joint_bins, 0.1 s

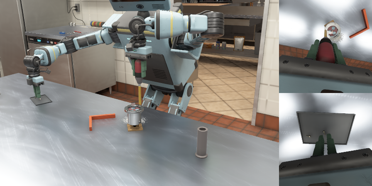R joints 88 62 -65 77 -102 85 -164, 532 -497 35, -1 1 -100, 7 100 1, 10. L joints 147 48 -106 106 110 -91 57, 481 244 273, -1 0 -100, 2 -100 0, 36. Torso joints 388. Base. Camera 1440 1010 630, -73 -59 -34, -62 79 -3

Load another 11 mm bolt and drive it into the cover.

127 128 128 127 128 127 127 23 128 128 128 128 128 128 128 59 128 128 128 128
